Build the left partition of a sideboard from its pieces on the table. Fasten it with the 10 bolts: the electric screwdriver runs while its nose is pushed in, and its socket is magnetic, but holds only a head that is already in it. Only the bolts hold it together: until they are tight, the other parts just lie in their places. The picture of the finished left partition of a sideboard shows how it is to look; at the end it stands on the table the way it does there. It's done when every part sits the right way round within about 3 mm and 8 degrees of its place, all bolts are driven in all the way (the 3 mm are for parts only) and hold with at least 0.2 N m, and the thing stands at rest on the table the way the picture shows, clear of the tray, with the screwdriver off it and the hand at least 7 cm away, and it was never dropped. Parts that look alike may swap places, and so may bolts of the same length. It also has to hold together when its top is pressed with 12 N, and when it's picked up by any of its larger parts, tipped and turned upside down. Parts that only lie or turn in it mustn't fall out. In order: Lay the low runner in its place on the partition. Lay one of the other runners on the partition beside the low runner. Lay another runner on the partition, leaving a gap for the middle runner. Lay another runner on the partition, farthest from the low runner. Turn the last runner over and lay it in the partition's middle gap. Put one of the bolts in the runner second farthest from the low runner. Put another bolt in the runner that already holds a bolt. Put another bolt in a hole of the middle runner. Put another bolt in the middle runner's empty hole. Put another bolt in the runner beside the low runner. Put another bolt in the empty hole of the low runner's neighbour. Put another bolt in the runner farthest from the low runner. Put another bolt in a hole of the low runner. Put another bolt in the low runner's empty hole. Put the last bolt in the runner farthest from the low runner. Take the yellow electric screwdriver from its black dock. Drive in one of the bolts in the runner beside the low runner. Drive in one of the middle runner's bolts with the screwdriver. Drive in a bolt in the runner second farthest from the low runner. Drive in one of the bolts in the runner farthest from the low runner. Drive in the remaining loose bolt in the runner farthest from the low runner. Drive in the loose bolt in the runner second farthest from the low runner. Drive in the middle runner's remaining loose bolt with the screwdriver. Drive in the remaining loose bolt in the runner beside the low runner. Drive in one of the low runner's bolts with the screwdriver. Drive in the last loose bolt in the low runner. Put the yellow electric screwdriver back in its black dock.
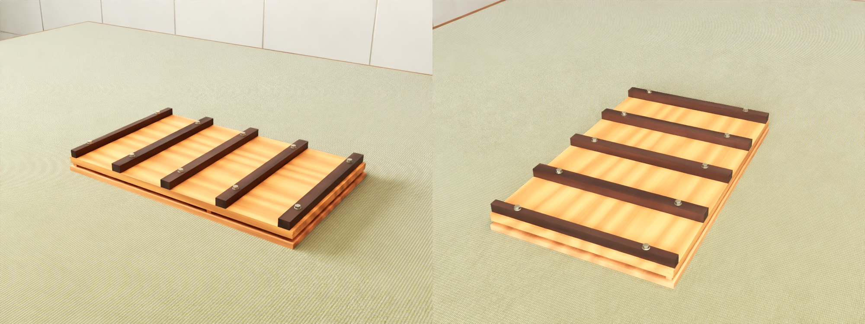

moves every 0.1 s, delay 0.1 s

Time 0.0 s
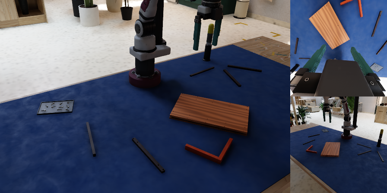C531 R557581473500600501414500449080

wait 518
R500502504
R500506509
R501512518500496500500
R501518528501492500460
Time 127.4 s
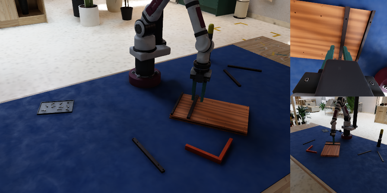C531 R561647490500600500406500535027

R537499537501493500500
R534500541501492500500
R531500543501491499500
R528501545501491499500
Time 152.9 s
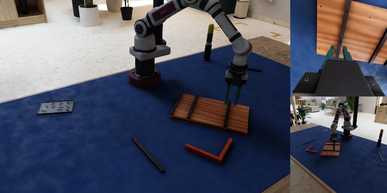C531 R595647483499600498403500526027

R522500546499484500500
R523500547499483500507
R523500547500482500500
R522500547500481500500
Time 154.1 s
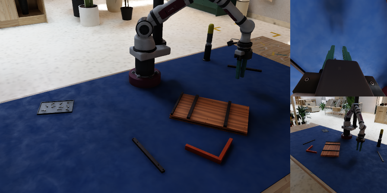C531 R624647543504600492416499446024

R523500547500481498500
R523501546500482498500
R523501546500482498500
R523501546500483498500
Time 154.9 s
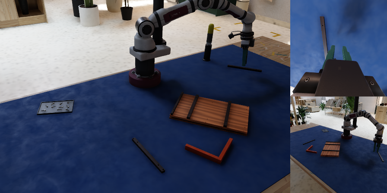C531 R643647583510599493453499412024

R510509520501495498500
R506509510501497499500
R503507504
R502504501
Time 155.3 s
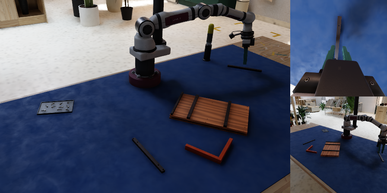C531 R647650592512599495462500408024

hold
hold
hold
hold
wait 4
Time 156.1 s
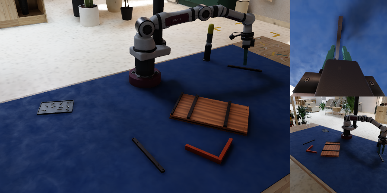C531 R648651592512599496462501408024

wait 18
R500501500
R500504500
R501509501
R501513501
R501513501500500499500
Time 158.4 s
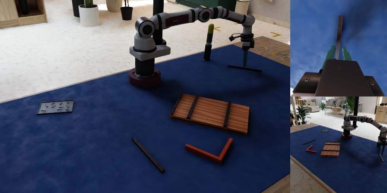C531 R648653593512599495462500408024

R501512501
R501508500
R501505500
hold
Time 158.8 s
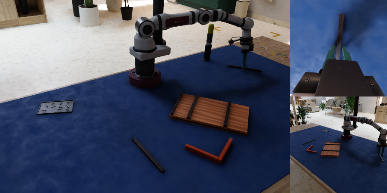C531 R648658593513599495462501408024

hold
R500500500500500500476
hold
hold
hold
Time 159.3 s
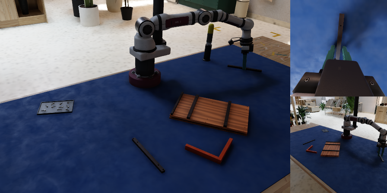C531 R648658593513599495462501408020

hold
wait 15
R500499500
R500494500
R499487499
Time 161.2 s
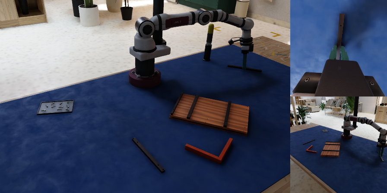C531 R648658593513599495462501408012

R497479491500504500500
R494474481500508500500
R489479468500510501500
R485488457499512501500
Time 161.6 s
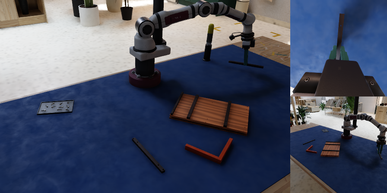C531 R647649587513599495455502411012

R484494452499515501500
R483497450499516501500
R483499449499517501500
R483500448499518501500
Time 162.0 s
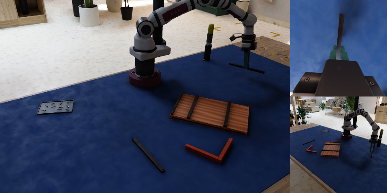C531 R640646566512599492437501423012

R483500448499519501500
R483499448500520501500
R483499449500520501500
R483499449499520501500
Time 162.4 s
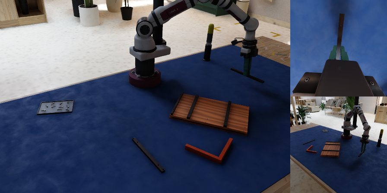C531 R633646544508599490417501444012

R484499449498521501500
R484498449499521500500
R484498448499521500500
R484499449499520501500
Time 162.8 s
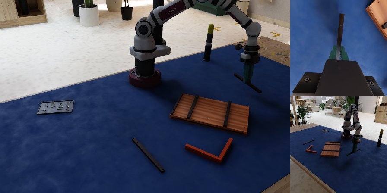C531 R626645522505599488404501471012

R483500449499520501500
R482500449499519500500
R483499449499519500500
R484499449499518501500
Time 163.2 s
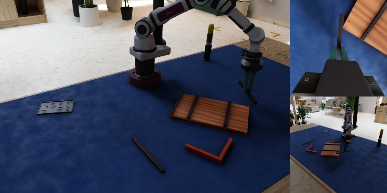C531 R618645500501599487400501500012

R484499448499517501500
R484499449499516500500
R484501450499515500500
R485504453499513500500
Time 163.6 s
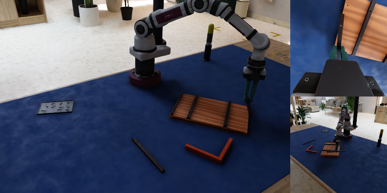C531 R611645479497599488403500525012

R488511466499509500500
R492517479499506500500
R497516489
R499511496499501500500
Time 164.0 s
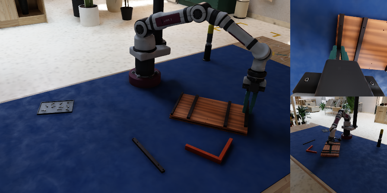C531 R607650466494599488407499537012

hold
hold
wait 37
R500501500
R500502500
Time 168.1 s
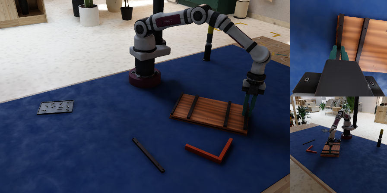C531 R607652466495599487407500537012

R501503500
R501503499
R500503499
hold
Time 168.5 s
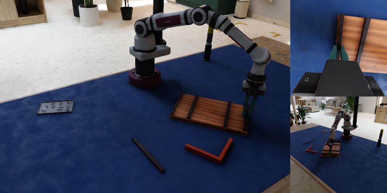C531 R607653466494599487407500537012

R500502500
R500502500
R500502500
hold
R500502500
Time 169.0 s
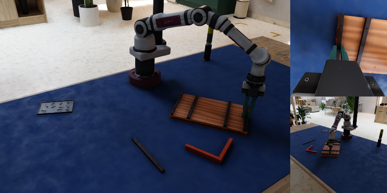C531 R607654466495599487407500537012

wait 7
R500502500500500500515
R500501500500500500511
R500500500
hold
hold
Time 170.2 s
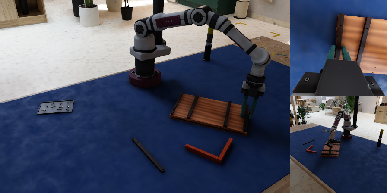C531 R607654466495599487407500537023

hold
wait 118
R500498500
R499492500
R493487498500503500500
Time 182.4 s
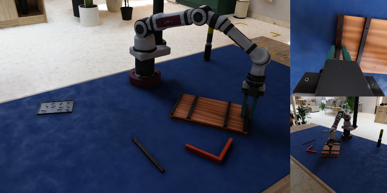C531 R607653466495599487407500537023

R480484494502509499500
R468485491503514499504
R459490488504519499500
R454496486504522498500
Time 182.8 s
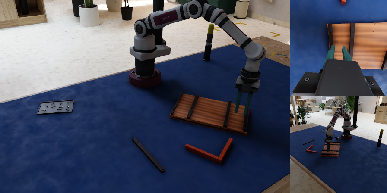C531 R597647463495599491414500551023

R452500487504524497500
R452500487504526497497
R452500487504527497500
R453500487504528496500
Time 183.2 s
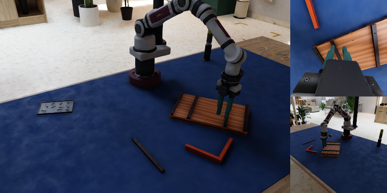C531 R576646457498600498438501579024

R454500487503529496500
R454500488503529495500
R454500488502529495500
R454501488501529495500
